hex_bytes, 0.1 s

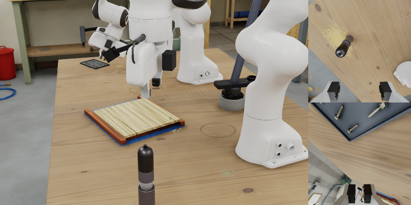R -273 554 1876, -36 76 -54, 91 42 -2, 12. L -11 296 771, 0 100 0, 31 0 95, 60. Camera 625, -1 40 92, 100 2 0

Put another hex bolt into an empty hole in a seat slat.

8FC7617AE84F7E295AD9A801801800800800800414
